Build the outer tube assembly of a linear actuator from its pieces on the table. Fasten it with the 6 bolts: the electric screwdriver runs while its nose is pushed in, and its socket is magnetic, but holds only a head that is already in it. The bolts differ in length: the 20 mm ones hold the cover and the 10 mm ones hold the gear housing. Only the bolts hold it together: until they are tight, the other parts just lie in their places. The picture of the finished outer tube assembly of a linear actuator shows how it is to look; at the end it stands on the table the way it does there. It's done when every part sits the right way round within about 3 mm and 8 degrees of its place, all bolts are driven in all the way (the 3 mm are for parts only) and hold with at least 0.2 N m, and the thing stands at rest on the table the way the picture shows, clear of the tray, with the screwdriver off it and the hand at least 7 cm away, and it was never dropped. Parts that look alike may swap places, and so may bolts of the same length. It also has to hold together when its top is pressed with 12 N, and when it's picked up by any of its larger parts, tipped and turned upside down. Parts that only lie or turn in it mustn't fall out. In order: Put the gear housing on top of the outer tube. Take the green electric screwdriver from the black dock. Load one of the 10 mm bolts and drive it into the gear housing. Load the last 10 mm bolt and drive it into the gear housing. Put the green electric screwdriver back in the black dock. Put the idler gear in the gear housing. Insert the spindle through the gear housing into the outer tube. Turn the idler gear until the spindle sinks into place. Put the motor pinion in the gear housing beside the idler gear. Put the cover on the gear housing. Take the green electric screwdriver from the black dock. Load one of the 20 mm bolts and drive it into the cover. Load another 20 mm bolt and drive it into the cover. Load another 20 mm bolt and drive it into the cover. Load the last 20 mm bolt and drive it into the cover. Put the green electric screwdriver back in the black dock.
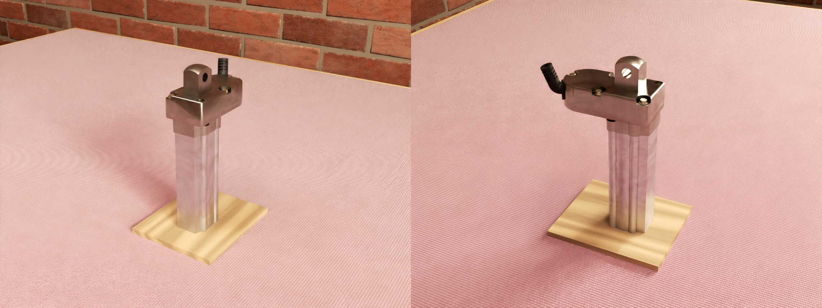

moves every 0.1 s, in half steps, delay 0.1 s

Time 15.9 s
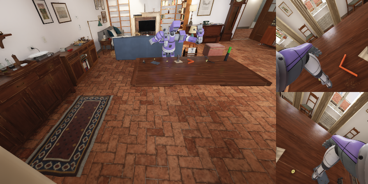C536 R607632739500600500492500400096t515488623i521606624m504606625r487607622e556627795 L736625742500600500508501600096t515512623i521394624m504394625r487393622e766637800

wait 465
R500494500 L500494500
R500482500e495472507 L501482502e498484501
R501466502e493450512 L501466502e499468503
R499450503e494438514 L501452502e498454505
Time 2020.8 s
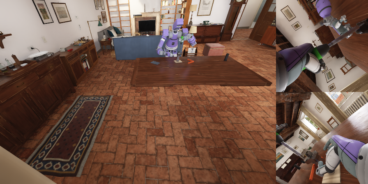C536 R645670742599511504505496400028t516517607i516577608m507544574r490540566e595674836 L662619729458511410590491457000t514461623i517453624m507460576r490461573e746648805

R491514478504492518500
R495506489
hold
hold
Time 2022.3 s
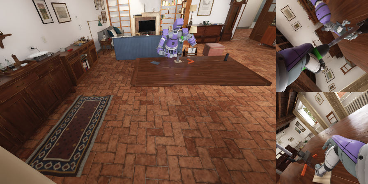C536 R642674735596526511512500401052t518505621i517594623m505552604r489540590e596666828 L662619729458511410590491457000t514461623i517453624m507460576r490461573e746648805

Rt498488500m500543512r499555521
Rt499495499i502503499m500523501
Rm500510499r500515498
Rt499499500r500508499
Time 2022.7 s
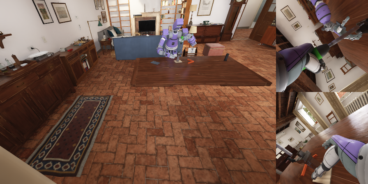C536 R642675735596526511512500401096t516489623i521605625m504602626r488599623e596666828 L662619729458511410590491457000t514461623i517453624m507460576r490461573e746648805

hold
hold
hold
hold
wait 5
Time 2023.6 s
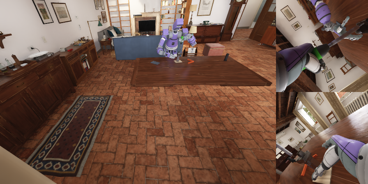C536 R642674735596526511512500401096t515488623i521602625m504606626r488607622e596666828 L662619729458511410590491457000t514461623i517453624m507460576r490461573e746648805

hold
hold
hold
hold
hold
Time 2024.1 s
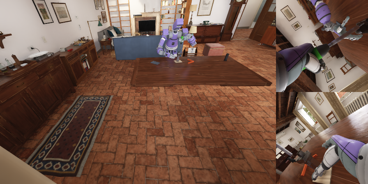C536 R642674735596526511512500401096t515488623i521602625m504606626r488607622e596666828 L662619729458511410590491457000t514461623i517453624m507460576r490461573e746648805

hold
hold
hold
hold
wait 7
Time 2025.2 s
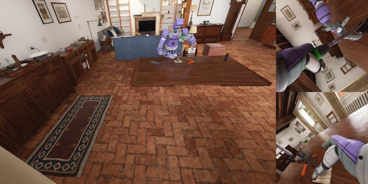C536 R642674735596526511512500401096t515488623i521602625m504606626r488607622e596666828 L662619729458511410590491457000t514461623i518453624m507460576r490461573e746648805

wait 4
R504502500t500504501i500498500m500496500r500496500
R519506502t500510501i500492500m500490499r500491500
R538510506t500513501i500491500m500489500r500489500
R560514508t500512501m500488500r500490499
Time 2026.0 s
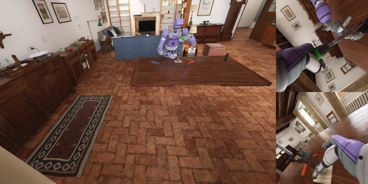C536 R644675736596526511511500401090t515493624i520596627m504600625r488600622e597666828 L662619729458511410590491457000t514461623i518453624m507460576r490461573e746648805

R572516509i501492499m500488500r500489500
R566516507i500497500m500495500r500496500
R549512505t500502498i500496500m500495500r500495500
R536512505t500496499m500499500r500496500
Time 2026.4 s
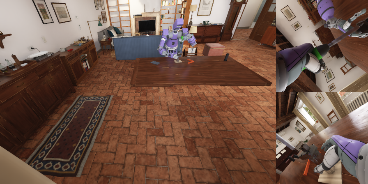C536 R657678737596526511512500401069t515504625i521588625m504588625r488589622e601671830 L662619729458511410590491457000t514461623i518453624m507460576r490461573e746648805

R526506503t500503500i500495500m500496500
R514502502t500510501i500491500m500495500
Rt501517500i500489499m500493499
Rt501516499i500491499
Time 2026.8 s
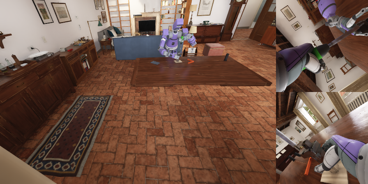C536 R662680738596526511512500401058t515509625i521581626m504583625r488586622e603673830 L662619729458511410590491457000t514461623i518453624m507460576r490461573e746648805

Rt500509498i500492499m500493499r500492500
Rt500511498i500491499m500492500
Rt500505499i500492499m500490500r500484500
Rt500508499i500491499m500491500r500487500
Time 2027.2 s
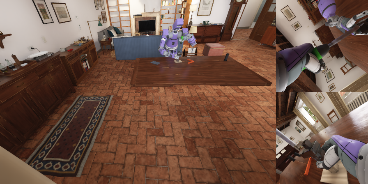C536 R662680738596526511512500401034t516524623i521571625m504574624r488579622e603673830 L662619729458511410590491457000t514461623i518453624m507460576r490461573e746648805

Rt500507499
Rt500508498r500497499
Rt501513497i500490498m500493499r500497499
R501502502i500489498
R501504502
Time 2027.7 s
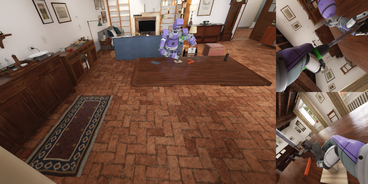C536 R662680738596526511511500401030t516524624i521569625m504570625r488570622e603673830 L662619729458511410590491457000t514461623i518453624m507460576r490461573e746648805

R501504502500498500500
R502506504
R502508504
Rt500514497
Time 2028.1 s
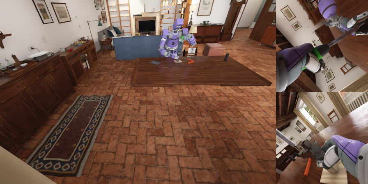C536 R662680737596526511512500401030t517524624i521568625m504569625r488570622e604673830 L662619729458511410590491457000t514461623i518453624m507460576r490461573e746648805

R502508504
hold
hold
Rt499513497
Rm500493498
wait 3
Rt498513497
hold
hold
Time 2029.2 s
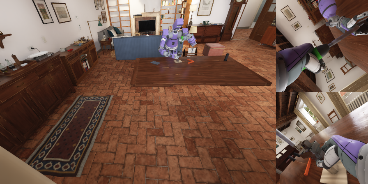C536 R662680737596525511512499401030t517524624i522568625m504569625r488570622e604673830 L662619729458511410590491457000t514461623i518453624m507460576r490461573e746648805

hold
hold
Rr500498500
hold
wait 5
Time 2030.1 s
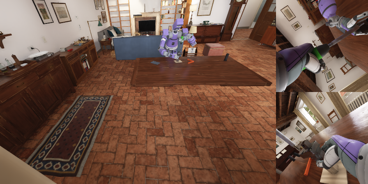C536 R662680737596526511512500401030t517524624i522568625m504569625r488570622e604673830 L662619729458511410590491457000t514461623i518453624m507460576r490461573e746648805

hold
hold
hold
Rt497513497
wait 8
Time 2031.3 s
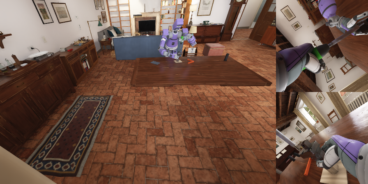C536 R662680737596526511512500401030t516524624i522568625m504569625r488570622e604673830 L662619729458511410590491457000t514461623i518453624m507460576r490461573e746648805

Ri499489498
hold
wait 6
L500504500
L501516502
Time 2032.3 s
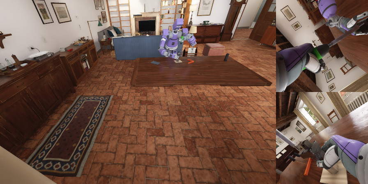C536 R662680737596525511512500401030t516524624i521568626m504569625r488570622e604673830 L662619729458511410590491457000t514461623i518453624m507460576r490461573e746648805

L501522502
L500518500
L500510500
hold
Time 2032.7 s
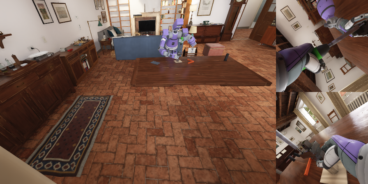C536 R662680737596525511512500401030t516524624i521568626m504569625r488570622e604673830 L662623729458511410590491457000t514461623i518453624m507460576r490461573e747651806

L500502500
hold
Rt497513497
hold
Ri499489497
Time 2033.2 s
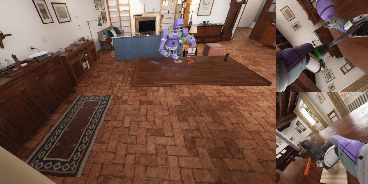C536 R662680737596525511512500401030t516524624i521568626m504569625r488570622e604673830 L662624729458511410590491457000t514461623i518453624m507460576r490461573e747651806

hold
hold
Rm500493497
hold
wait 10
